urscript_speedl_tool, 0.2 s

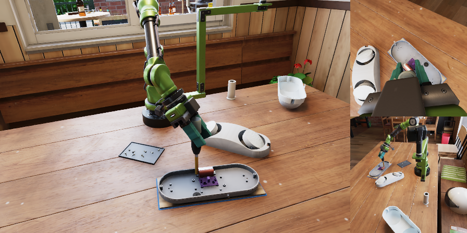R 61 388 566, 55 78 -28, -46 1 -89, 35. Camera 556, -2 49 87, 100 5 0

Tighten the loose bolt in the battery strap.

speedl(in_tool([-0.003, 0.000, 0.010, 0.00, 0.00, 0.00]), a=5)
rq_move(255)
